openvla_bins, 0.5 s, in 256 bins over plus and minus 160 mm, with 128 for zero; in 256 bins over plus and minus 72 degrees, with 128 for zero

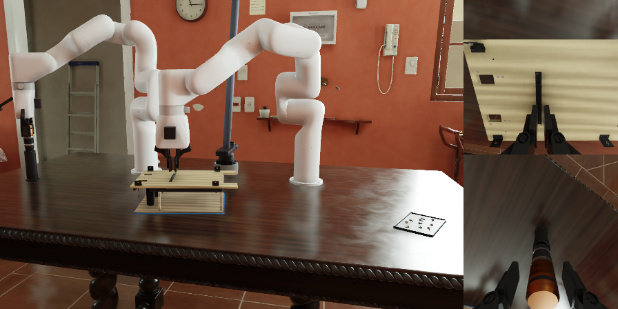R -769 -92 1438, -1 98 19, -32 -19 93, 63. L -181 26 1182, 0 98 19, 100 0 1, 9. Camera 386, 1 -98 -19

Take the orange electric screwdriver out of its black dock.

128 128 128 128 128 128 113 128 128 128 128 128 128 27
